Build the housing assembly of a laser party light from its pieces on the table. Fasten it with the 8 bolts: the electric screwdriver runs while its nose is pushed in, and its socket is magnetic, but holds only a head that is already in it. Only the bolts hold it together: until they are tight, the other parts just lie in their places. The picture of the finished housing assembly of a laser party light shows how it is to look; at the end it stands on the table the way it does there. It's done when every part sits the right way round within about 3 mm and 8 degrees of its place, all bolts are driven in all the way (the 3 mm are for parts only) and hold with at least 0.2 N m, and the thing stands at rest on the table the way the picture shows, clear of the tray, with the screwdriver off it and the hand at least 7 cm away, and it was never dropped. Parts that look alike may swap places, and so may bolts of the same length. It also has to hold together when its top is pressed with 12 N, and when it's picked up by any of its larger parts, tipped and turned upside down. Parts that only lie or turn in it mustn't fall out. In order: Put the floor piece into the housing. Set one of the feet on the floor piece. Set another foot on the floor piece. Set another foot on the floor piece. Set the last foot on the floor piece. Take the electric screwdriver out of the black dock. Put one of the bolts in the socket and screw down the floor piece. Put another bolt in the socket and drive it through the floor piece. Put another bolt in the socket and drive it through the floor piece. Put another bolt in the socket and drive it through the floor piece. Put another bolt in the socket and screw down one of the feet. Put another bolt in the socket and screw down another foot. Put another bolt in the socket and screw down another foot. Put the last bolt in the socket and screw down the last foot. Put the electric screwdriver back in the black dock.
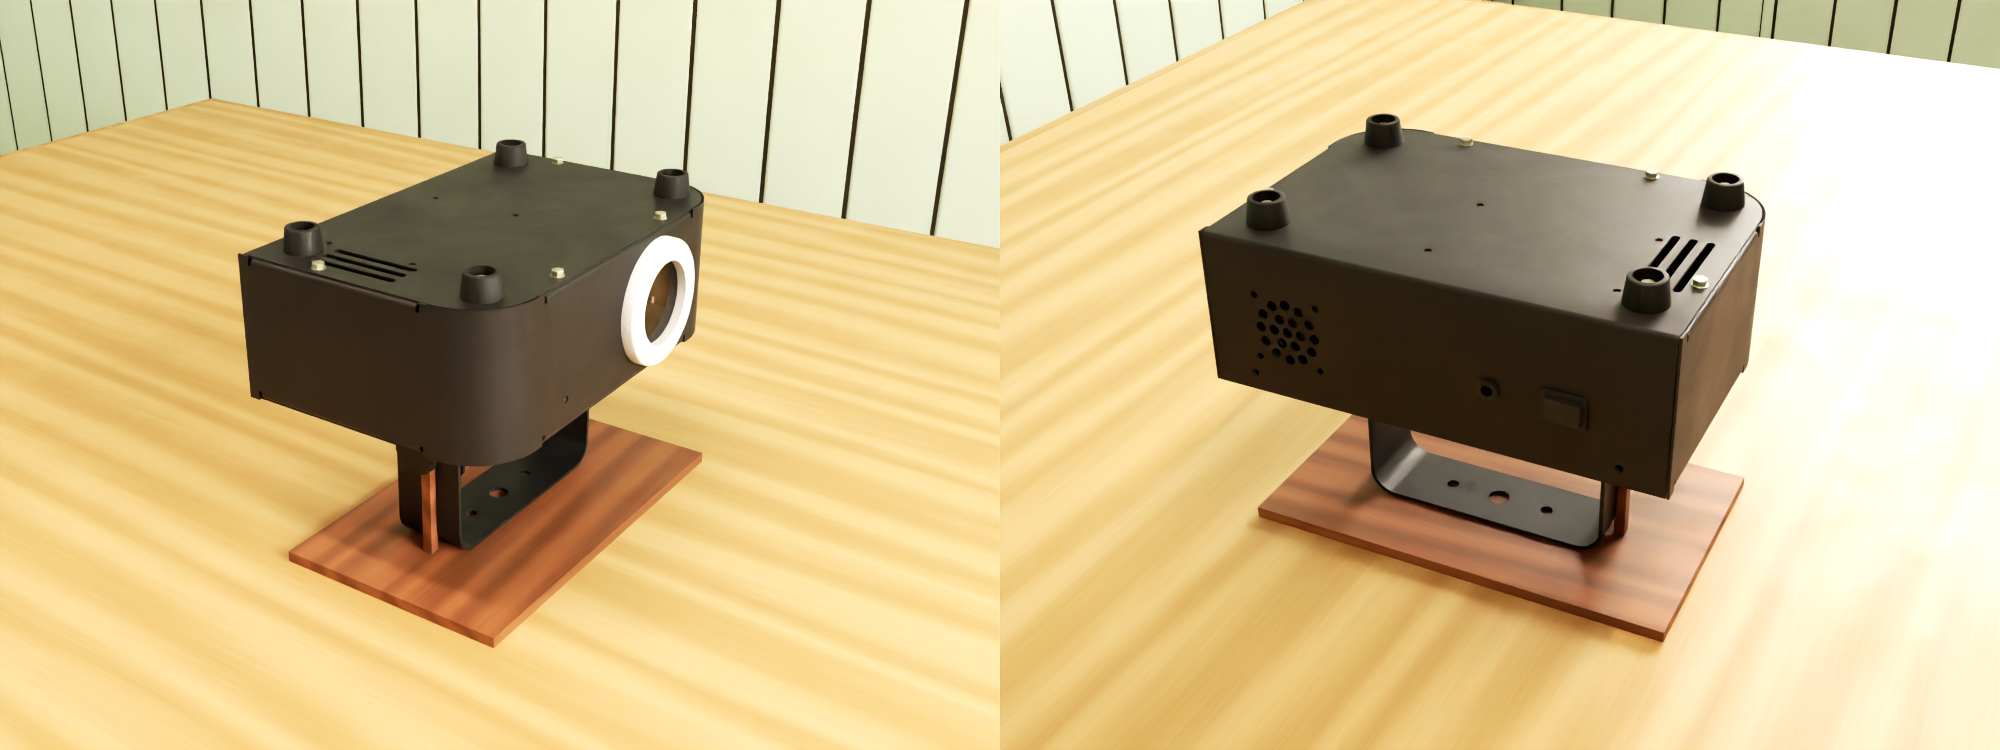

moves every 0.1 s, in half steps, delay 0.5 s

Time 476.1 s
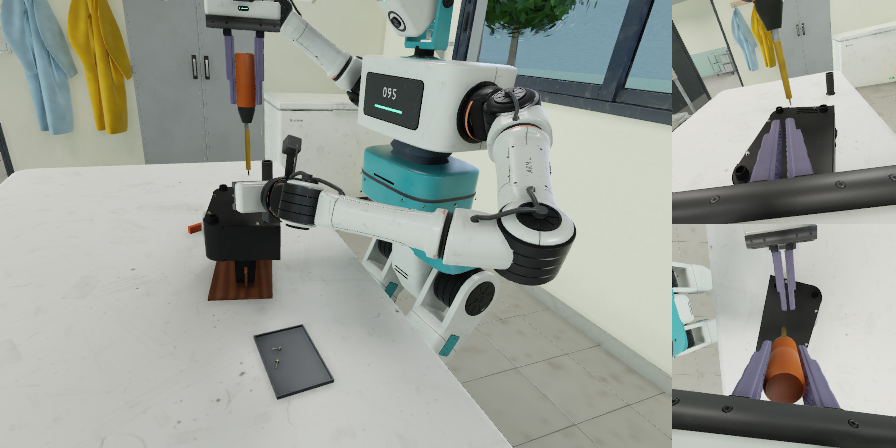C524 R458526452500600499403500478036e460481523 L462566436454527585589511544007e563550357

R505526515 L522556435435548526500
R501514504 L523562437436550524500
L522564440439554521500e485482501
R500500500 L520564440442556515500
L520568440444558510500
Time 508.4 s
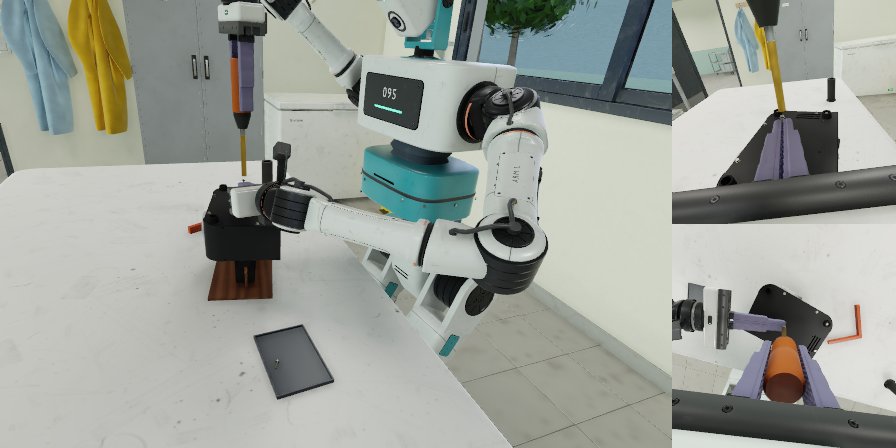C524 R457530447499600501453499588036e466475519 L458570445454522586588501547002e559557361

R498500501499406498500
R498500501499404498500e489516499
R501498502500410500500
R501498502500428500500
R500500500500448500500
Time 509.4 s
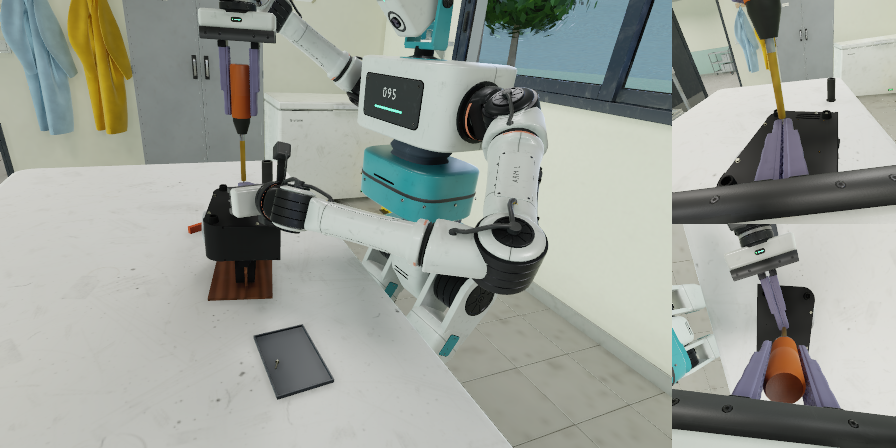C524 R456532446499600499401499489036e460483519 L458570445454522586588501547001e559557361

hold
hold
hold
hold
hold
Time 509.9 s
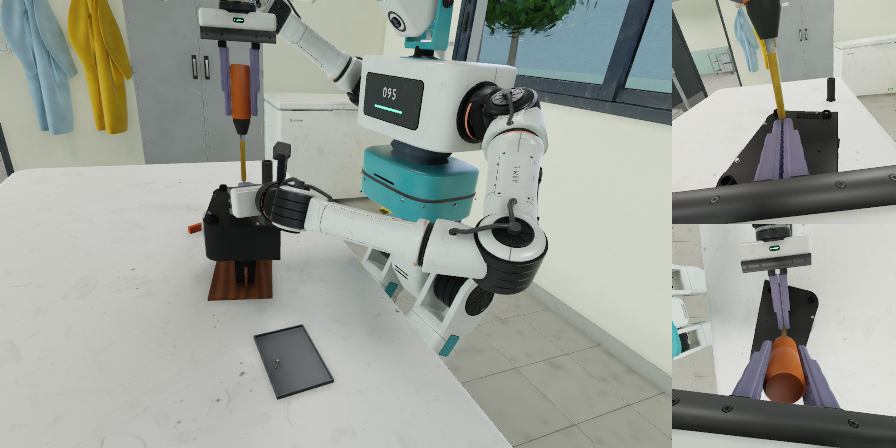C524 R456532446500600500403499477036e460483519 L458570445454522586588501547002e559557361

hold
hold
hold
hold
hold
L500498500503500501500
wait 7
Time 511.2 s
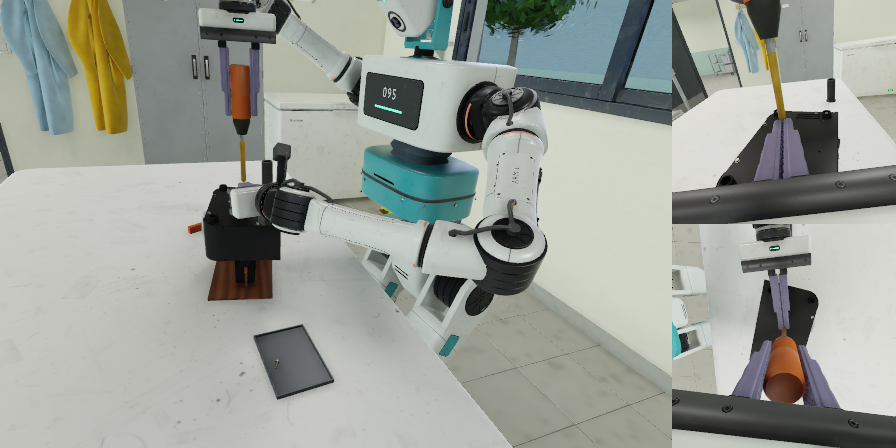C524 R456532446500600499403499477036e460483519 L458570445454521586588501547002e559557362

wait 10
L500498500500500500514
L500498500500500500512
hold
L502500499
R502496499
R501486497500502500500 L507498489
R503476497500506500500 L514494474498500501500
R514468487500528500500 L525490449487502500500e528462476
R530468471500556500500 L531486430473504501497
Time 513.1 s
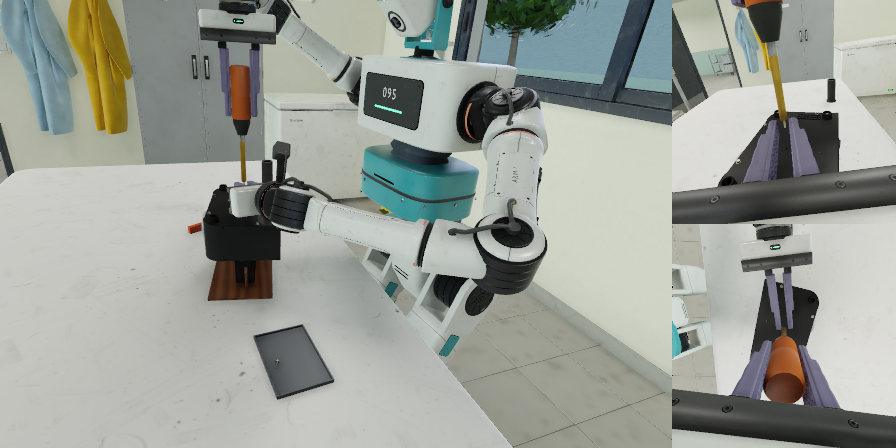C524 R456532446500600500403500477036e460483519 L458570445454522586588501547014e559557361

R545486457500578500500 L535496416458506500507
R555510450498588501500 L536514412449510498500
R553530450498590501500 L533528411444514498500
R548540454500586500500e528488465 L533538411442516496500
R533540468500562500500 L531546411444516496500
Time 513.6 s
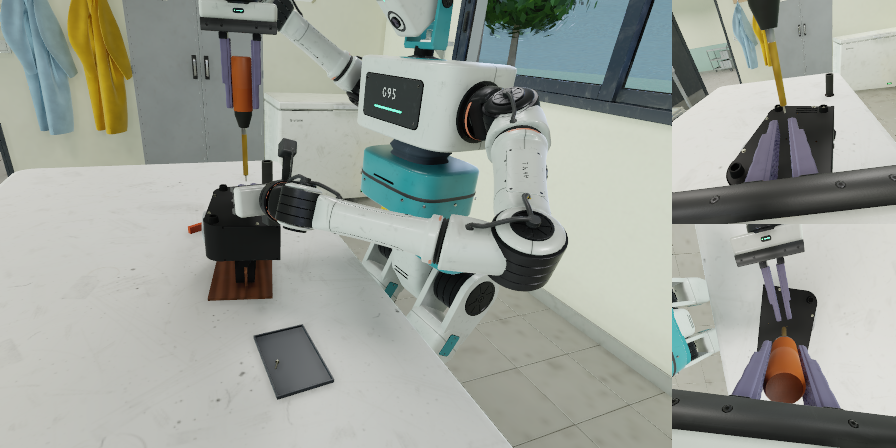C524 R458527444500600500400500493036e462481517 L461568437455527585589504546011e563554359

R520532483500536500500 L529552412445518493500
R507520496498516501500 L528556414446522491500
R502508499 L526558415446524491500
R500500500500500500500 L527564417448524490500
L526568420449524488500e478484503
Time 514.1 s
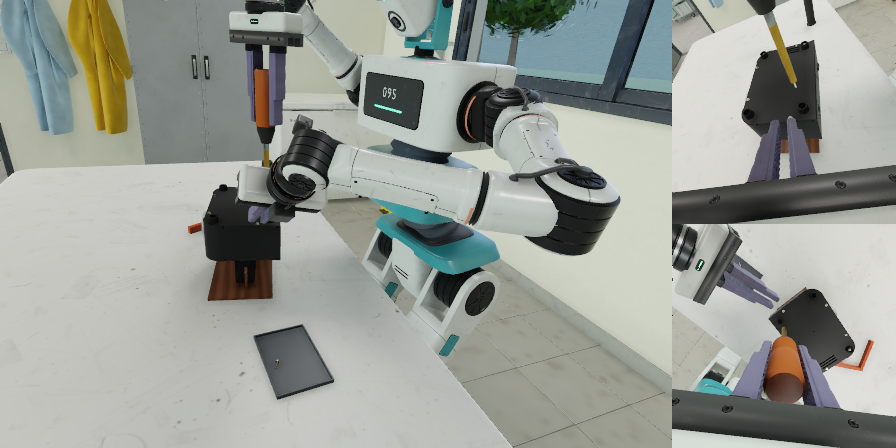C524 R472534432500600501424499565036e470477506 L471574413464565566593522529011e568538353

L524572422452524484500
L522576427454524484500
L519582439459522484500
L516584452465520484500
L509568471475512489500
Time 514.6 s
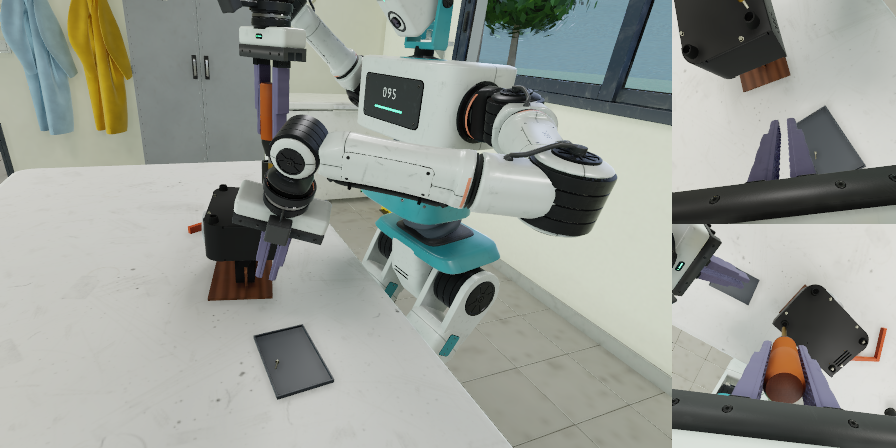C524 R473538431499600500432499573036e470477505 L478590390481593533598521498011e565532353

L504546488488506496500
R501498502 L503526495
L500512500
L499504503
hold
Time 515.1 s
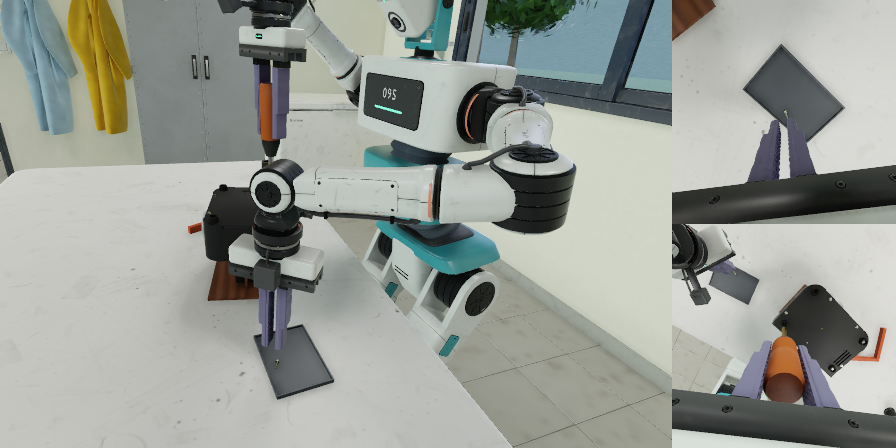C524 R473538431499600500432499573036e470477505 L483611373498600499596501473011e557533355

hold
L500500500
hold
hold
hold
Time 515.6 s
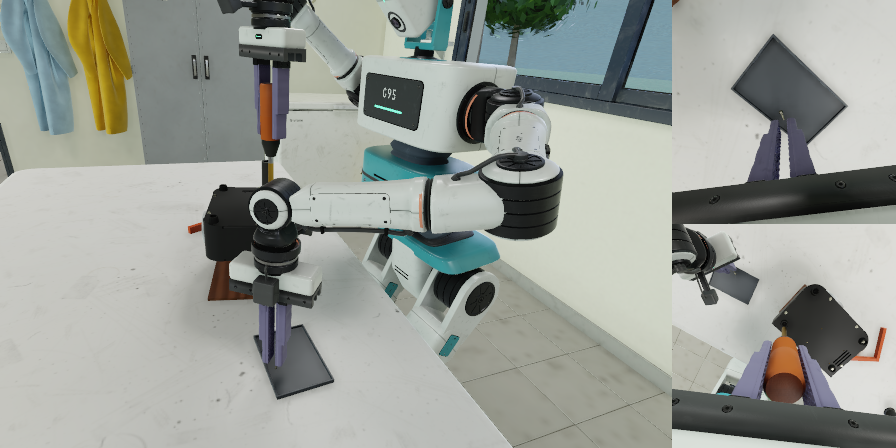C524 R473538431499600500432499573036e470477505 L483616372499600496596500472011e555536356

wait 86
R499500498 L502502506
R496504495 L501506510
R494510496 L504512518
R494514496500502500500 L505518521
R497512499500508500500 L505518520
R500508500500516500500 L503514516
R502504499500538500500 L503512508
R501500497500560500500 L501510502
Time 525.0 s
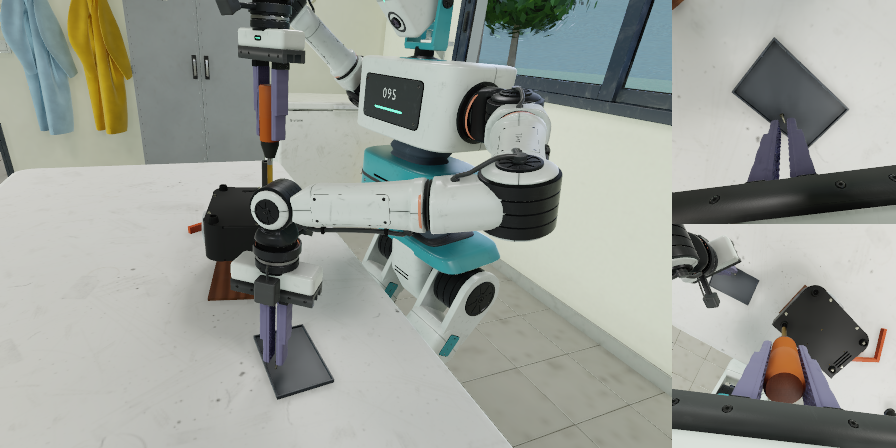C524 R473539430499600500432499573036e470478504 L483617374499600496596500472011e555536356

R502500499500568500500 L499508498
R500500500500562500500 L499506498498500501489
R500498500500526500500
R500498500500482500500
R500498500500448500500
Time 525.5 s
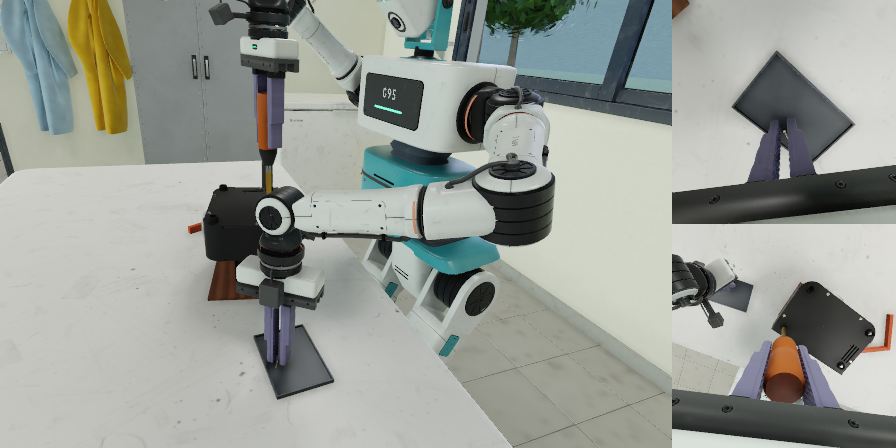C524 R472542430500600501449499586036e470478504 L484621378499600496596500472011e554538357

R498498501500430500500e490510501 L500504500500500500500
R498498501500438500500
R500498500500456500500
R500498500500476500500
hold
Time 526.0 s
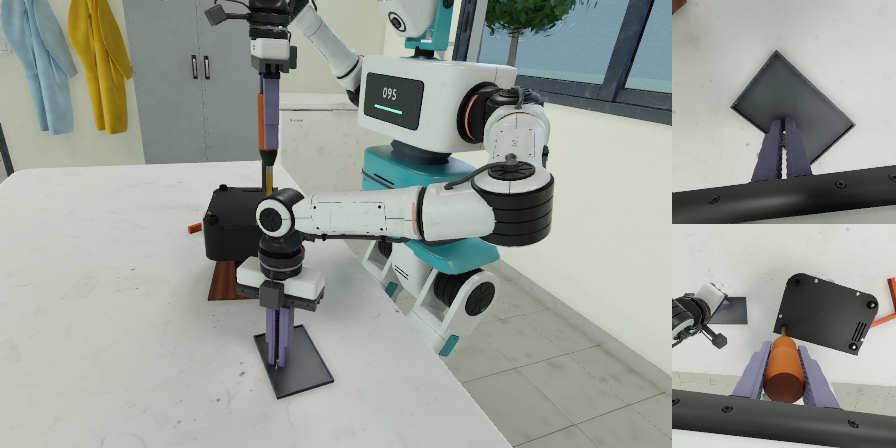C524 R473542430500600501468499595036e471476504 L484622378499600495596500471006e554538357

hold
hold
hold
hold
hold
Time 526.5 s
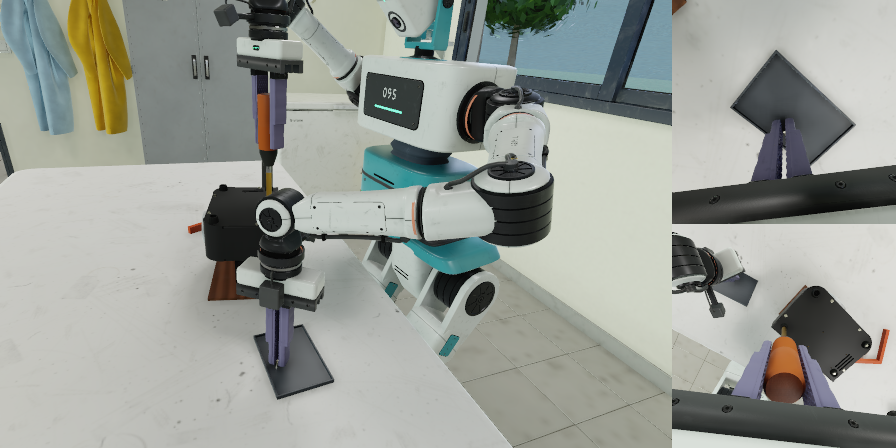C524 R472542430499600500432499573036e469479504 L484622378499600495596499471006e554538357

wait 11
R500500500 L502500499
L506500500
R500502500 L513498502
R502502499 L517498501
R502502499 L515500499
R500502500 L511502501
R500502500
R500502500 L502500499500500500515
L500500500500500500505
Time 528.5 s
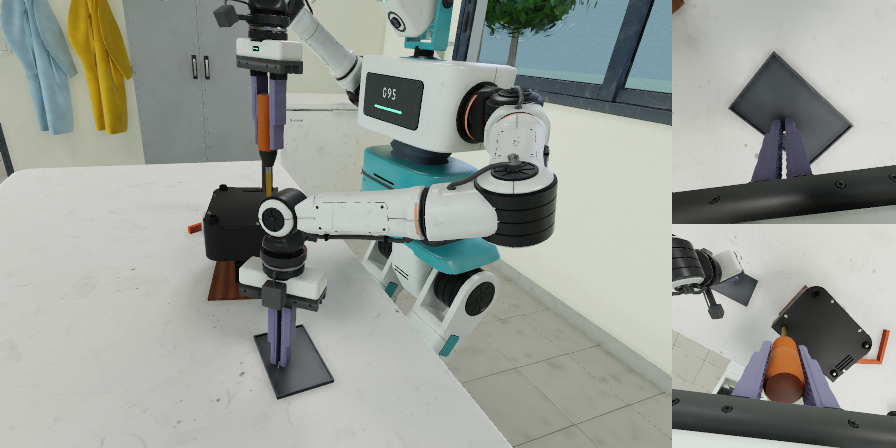C524 R472543430500600500432499573036e469479504 L486621378499600495596500471006e555538356

R502500499 L500500500
hold
hold
hold
hold
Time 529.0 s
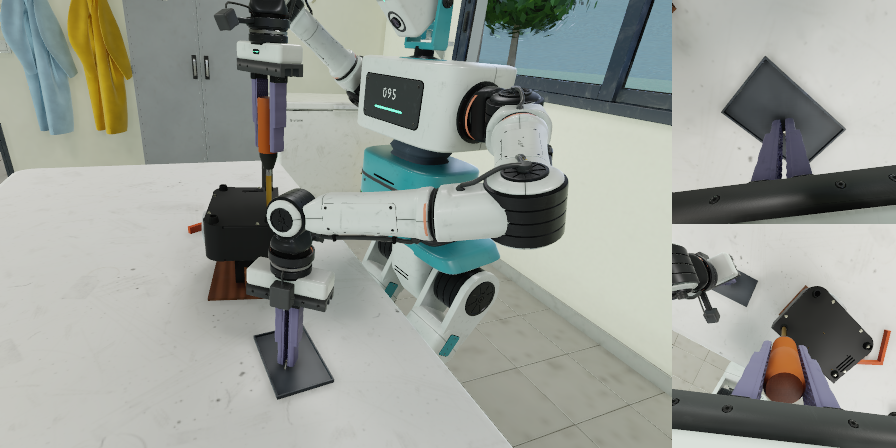C524 R472544430499600500432499573036e469479504 L488622378499600495596500471006e558538356

hold
hold
hold
L499500498
L499500496
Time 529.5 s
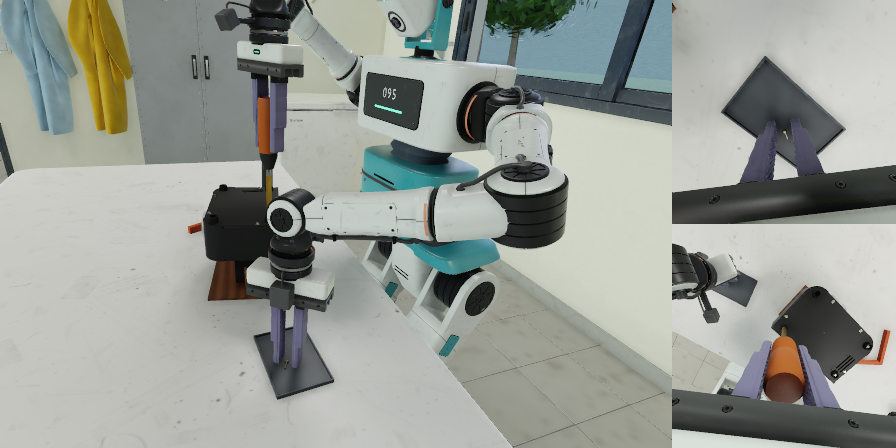C524 R472544430499600501432499573036e469479504 L488622378499600495596500471018e558538356

R501500502 L497500491
L495498485
R499500503 L495500480
R498500501 L495500480
L497502484
R499500498 L497502491
R499500498 L499504496500500500489
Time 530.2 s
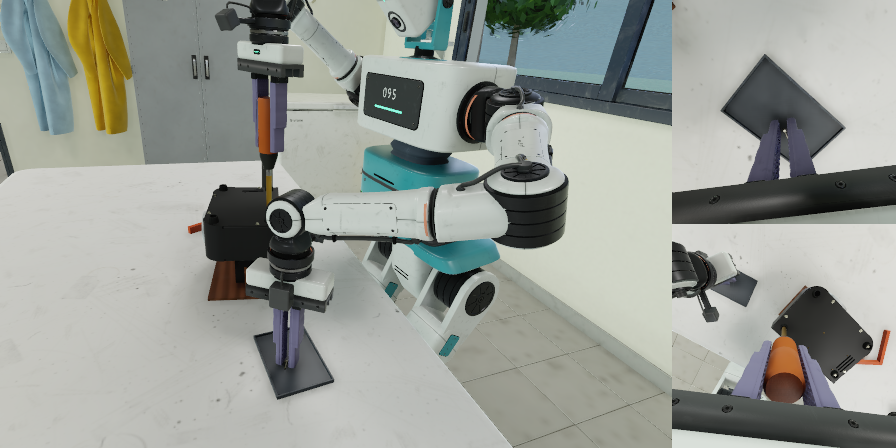C524 R472544430499600500432499573036e469479504 L488622377499600495596500471011e558538356

R499500498
R501500497
hold
R504500499
R503500501
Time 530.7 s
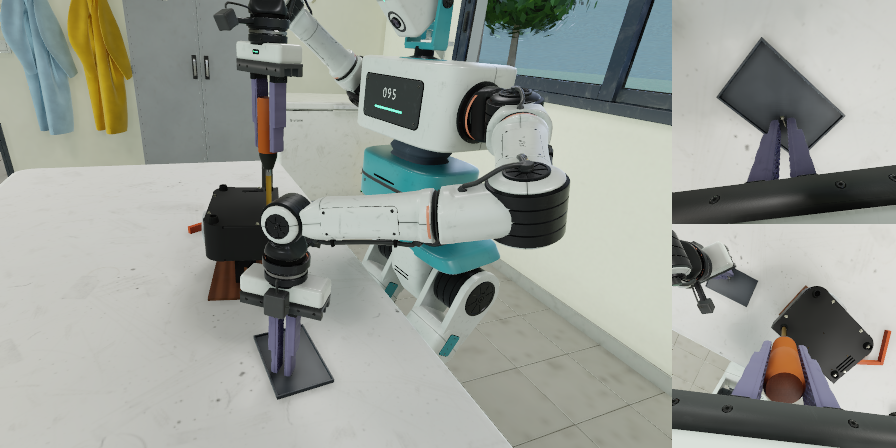C524 R472544430500600500432500573036e469479504 L487622373499600495596500471011e558538355

R501500504
hold
R499500503
R497500503
R495500504
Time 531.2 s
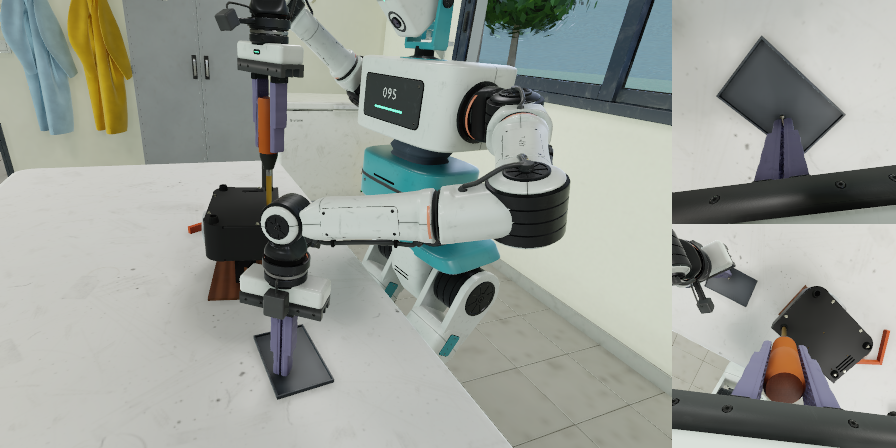C524 R473544430499600501432499573036e469479503 L487622372499600495596500471002e558538355

hold
R496502501
hold
hold
hold
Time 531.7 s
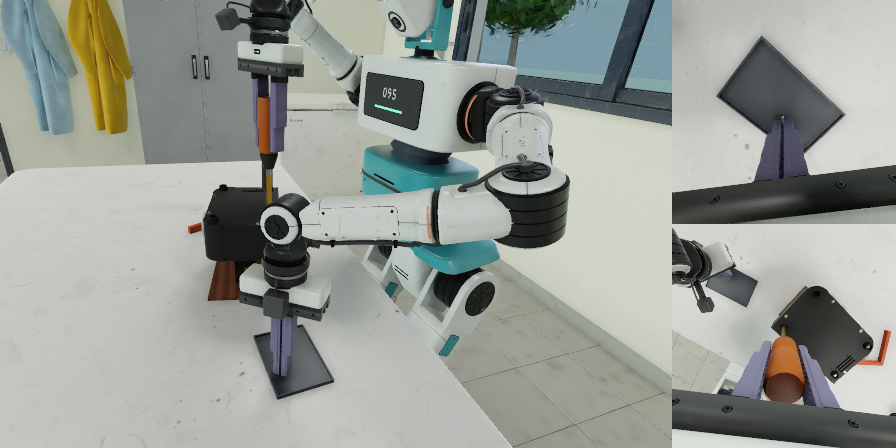C524 R472544430499600500432500573036e468479505 L487622372499600495596500471002e558538355

hold
hold
hold
hold
hold
hold
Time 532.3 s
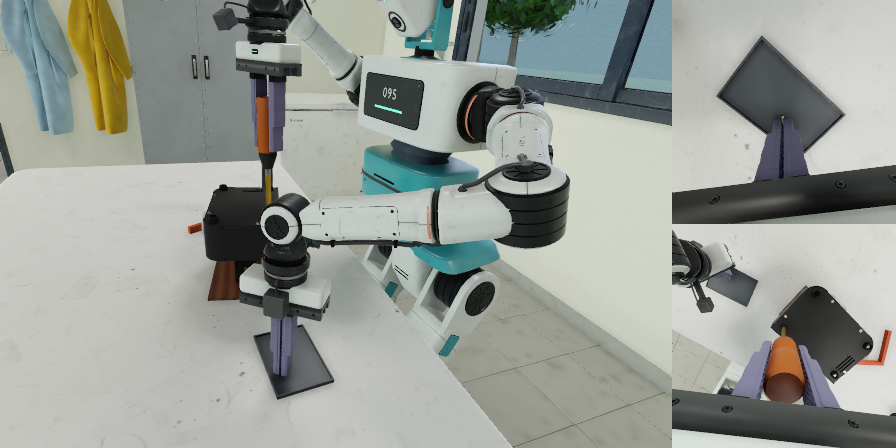C524 R472544430500600499432500573036e468480505 L487622372499600495596500471002e558538356

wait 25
L500498500
R500502500 L500488500
R502502499 L499466504505496503500
L499446509513492506500
R503504497 L496434520527486510500
R503510497 L492428532541478516500
R502512499 L490426539548474517500
R500512500 L491430541552472516500
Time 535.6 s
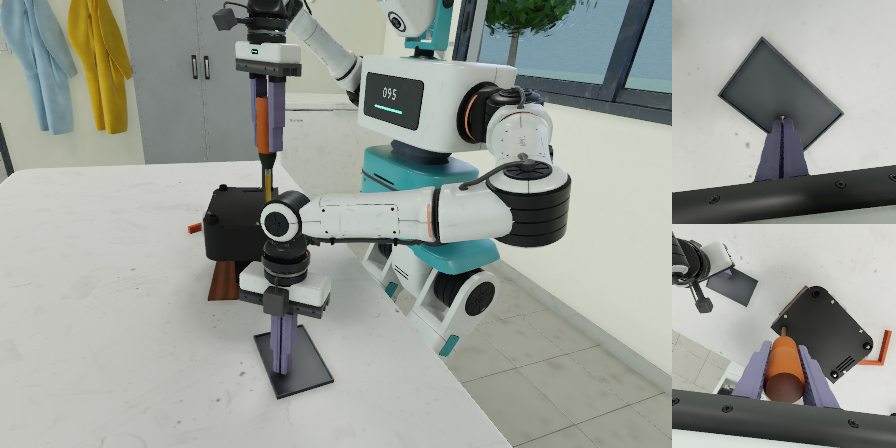C524 R472544430500600500432500573036e468480505 L487620373499600496596500472002e558537355

L488432544556472515500e551498493
R500510500 L488434546560474514500
L489434548561476511500
L490438550559478507500
R500510500 L486440551561480505500
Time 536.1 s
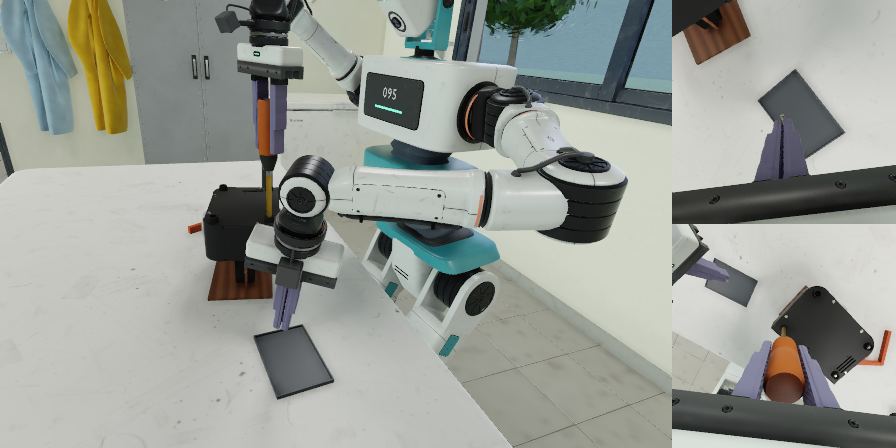C524 R472544430499600500432499573036e469480504 L485601380484595526598518493002e569534352

L484440554563482504500
L483446556563484504500
R499510498 L480452560562488502500
L481466555552492499500
L483480542536496500500
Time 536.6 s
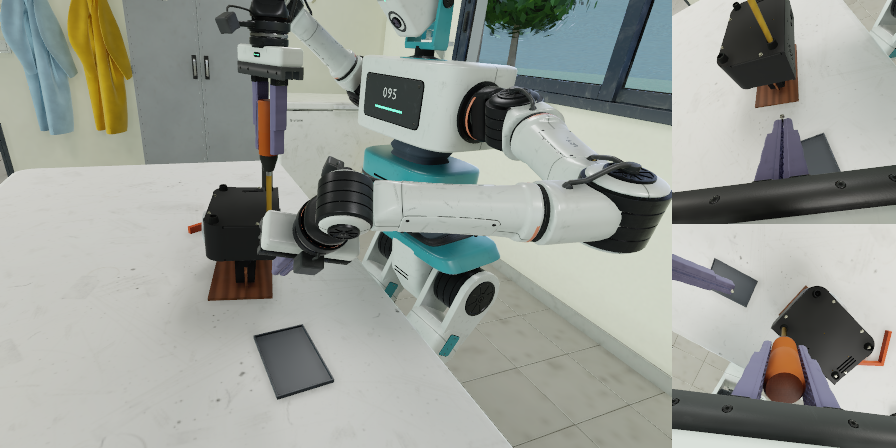C524 R472545430499600500432499573036e468480504 L483583393465567565593522528002e580536351

R500510500 L488490527520498502500
hold
hold
R500510500
hold
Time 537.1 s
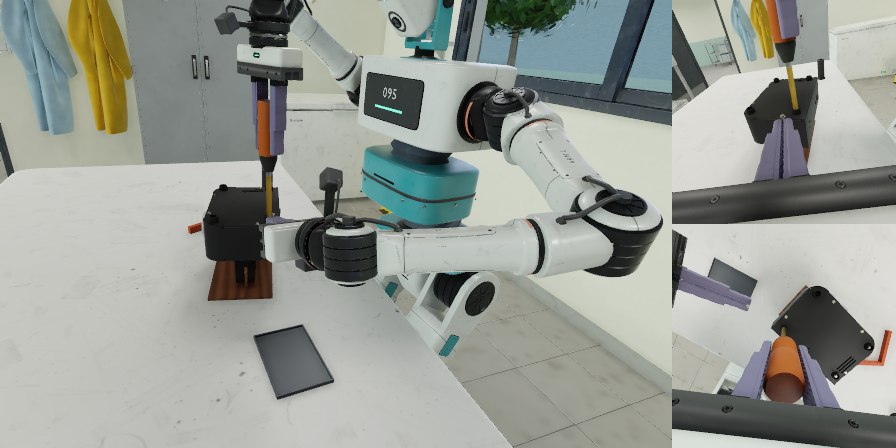C524 R472545430499600500432499573036e468480504 L478572407455526585589503546002e582544353

hold
R500510500
hold
hold
R500510500
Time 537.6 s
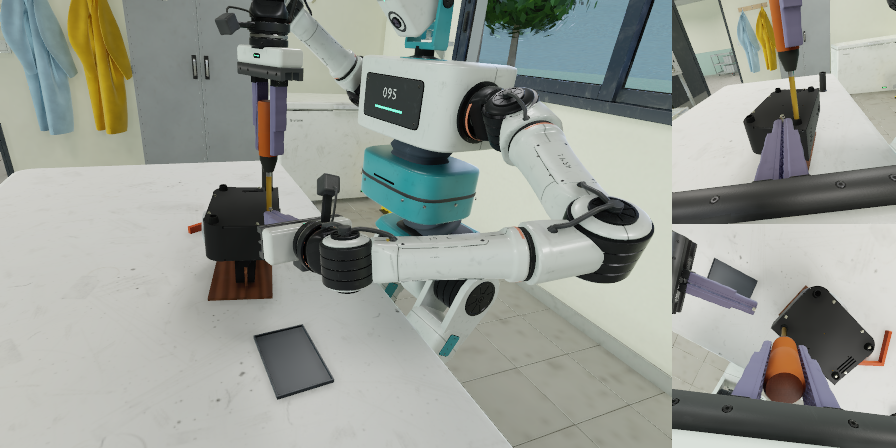C524 R472545430499600500432499573036e468480504 L477571410454521586588501547002e582546354

hold
R500510500
hold
R500512500
hold
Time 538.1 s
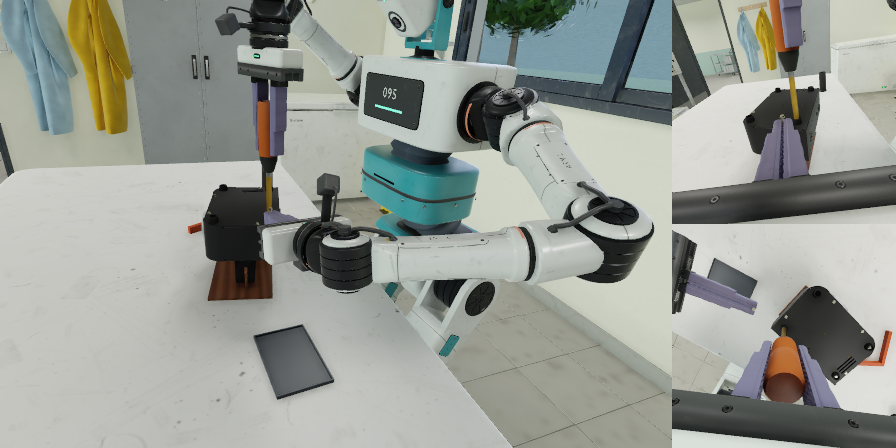C524 R472545430499600500432499573036e468480504 L477571410454521586588501547002e582546354

hold
hold
R499512498
hold
hold
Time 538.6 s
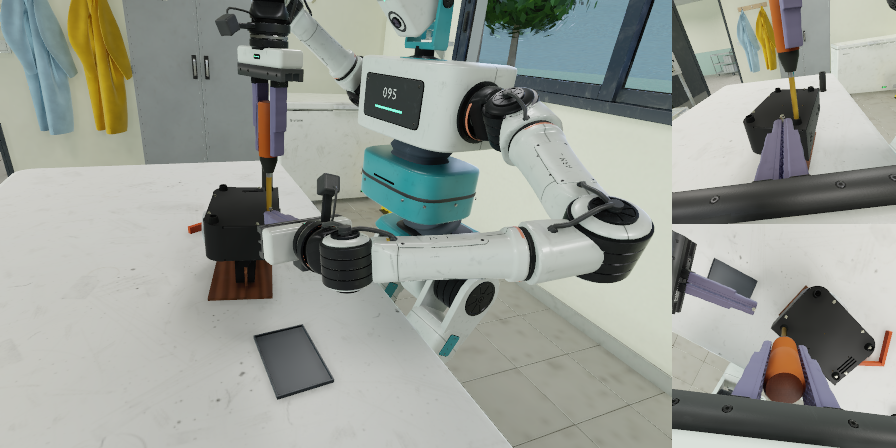C524 R472545430499600500432499573036e468480504 L477571410454521586588501547002e582546354

hold
hold
hold
hold
hold
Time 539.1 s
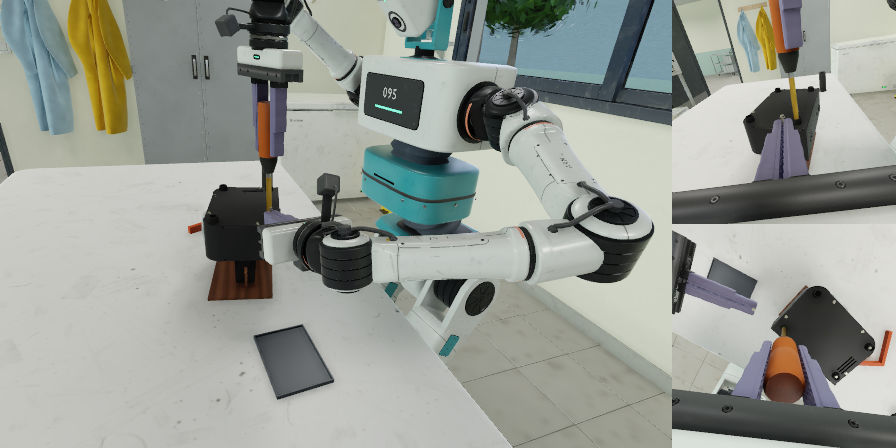C524 R472546430499600500432499573036e468480504 L477571410454521586588501547002e582546354

hold
hold
hold
hold
hold
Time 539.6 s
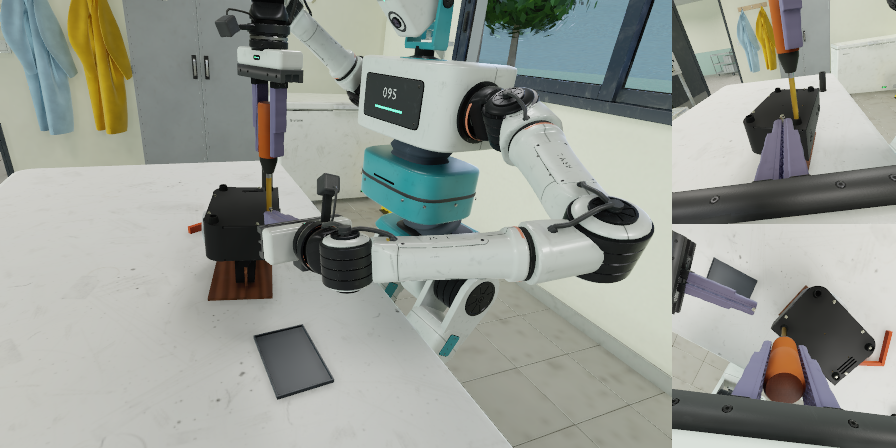C524 R472546430499600500432499573036e468480504 L477571410454521586588501547002e582546354

hold
hold
hold
hold
hold
